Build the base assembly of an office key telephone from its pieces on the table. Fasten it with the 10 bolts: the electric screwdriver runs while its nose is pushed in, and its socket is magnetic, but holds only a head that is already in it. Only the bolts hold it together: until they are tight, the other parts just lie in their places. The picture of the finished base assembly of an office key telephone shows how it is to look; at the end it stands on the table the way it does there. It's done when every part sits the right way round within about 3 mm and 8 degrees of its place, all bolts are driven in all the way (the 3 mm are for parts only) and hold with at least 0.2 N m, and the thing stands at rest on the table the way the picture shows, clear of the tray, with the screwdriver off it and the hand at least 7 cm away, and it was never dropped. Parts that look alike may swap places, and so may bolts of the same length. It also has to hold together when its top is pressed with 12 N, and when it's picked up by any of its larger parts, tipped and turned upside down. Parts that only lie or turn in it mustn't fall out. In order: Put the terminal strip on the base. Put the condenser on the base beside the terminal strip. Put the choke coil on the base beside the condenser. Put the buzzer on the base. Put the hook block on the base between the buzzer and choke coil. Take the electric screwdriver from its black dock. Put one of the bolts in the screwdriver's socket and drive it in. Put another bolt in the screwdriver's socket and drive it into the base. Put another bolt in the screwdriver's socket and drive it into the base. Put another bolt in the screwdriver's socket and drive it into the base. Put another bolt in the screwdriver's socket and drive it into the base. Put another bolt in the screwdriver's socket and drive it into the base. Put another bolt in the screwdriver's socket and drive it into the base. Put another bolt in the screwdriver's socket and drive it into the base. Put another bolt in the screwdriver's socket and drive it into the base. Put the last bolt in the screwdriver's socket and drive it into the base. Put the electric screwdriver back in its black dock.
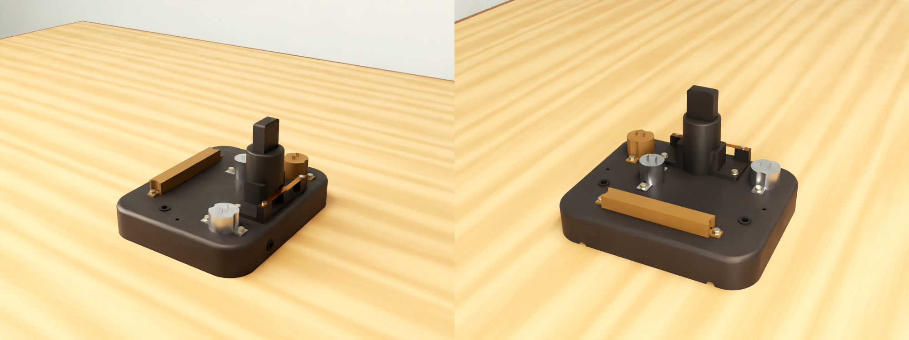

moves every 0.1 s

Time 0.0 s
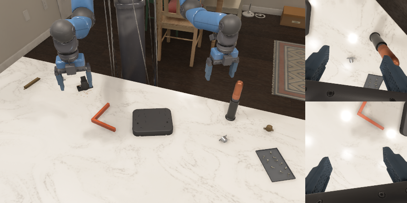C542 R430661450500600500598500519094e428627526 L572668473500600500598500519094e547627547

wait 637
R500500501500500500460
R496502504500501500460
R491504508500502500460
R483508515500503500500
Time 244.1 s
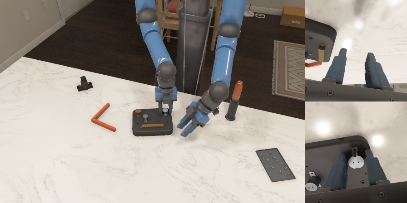C542 R517719474500600500600500507035e496636547 L532710435443581485526500403035e586639517

R500499500
R500496500
R499491501
R497487502
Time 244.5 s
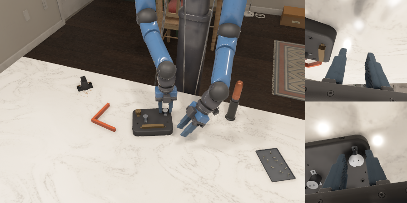C542 R517718474500600500600500507035e496636548 L532710435443581485526500403035e586639517

R491486506500499500507
R482487511
R473489515500498500500
R465491518500496500500
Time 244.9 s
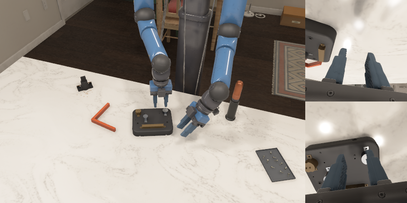C542 R510711478500600500600500509042e493638555 L532710435443581485526500403035e586639517

R459493521500496500500
R456494522500496500500
R456495523500496501500
R456495522500496501500
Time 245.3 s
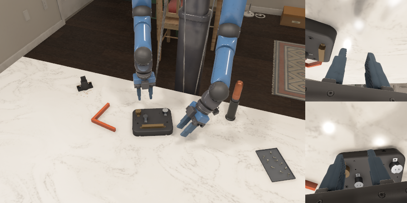C542 R493709487501600500599499514042e490639567 L532710435443581485526500403035e586639517

R456495521500496501500
R456494521500496501500
R456494521501496501500
R457494521501496501500
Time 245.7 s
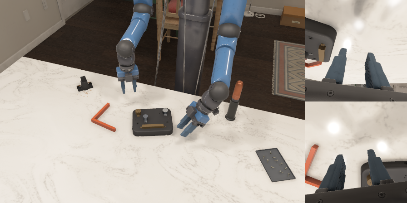C542 R474706496501600500598499520042e492639574 L532710435443581485526500403035e586639517

R457494521500496501500
R456494521500496501500
R456494522500496501500
R456493523500496501500
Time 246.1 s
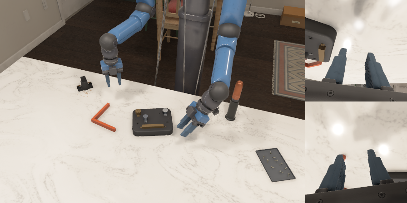C542 R453703507501600499596500527042e495639575 L532710435443581485526500403035e586639517

R455493524501496501500
R455494521501496501500
R455495520501495501500
R454496521500495501500
